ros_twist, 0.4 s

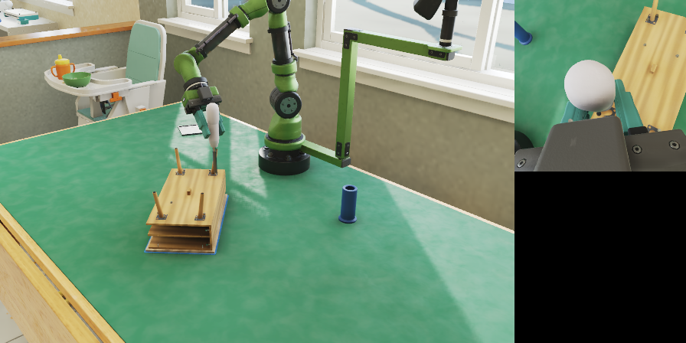R 315 48 209, 12 70 -71, 98 -17 0, 33. Camera 1105 1139 717, -59 -68 -42, -76 66 0

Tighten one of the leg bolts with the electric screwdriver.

twist: {linear: {x: -0.002, y: -0.001, z: -0.017}, angular: {x: 0.00, y: 0.00, z: 0.00}}
gripper: {position: 0.000}
